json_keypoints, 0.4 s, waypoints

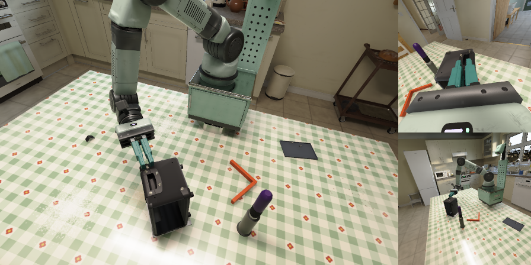R 492 -108 224, 70 68 -21, 69 -72 -2, 11. Camera 764 76 651, -70 -14 -70, -28 95 9
{"arm": {"points": [408.1, -189.9, 249.2, 481.4, -96.9, 224.2, 503.0, -119.4, 223.4]}}

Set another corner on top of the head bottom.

{"arm": {"points": [388.1, -212.7, 276.1, 459.4, -117.6, 251.0, 485.1, -144.4, 250.0]}}
